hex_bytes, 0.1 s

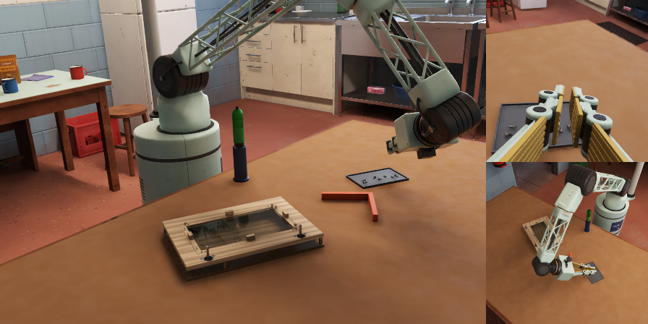R 398 470 1324, -7 48 87, 100 -1 9, 10. Base. Camera 574, -2 35 94, 100 5 0

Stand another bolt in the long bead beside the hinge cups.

76180F8467F287A7FFF16800800800
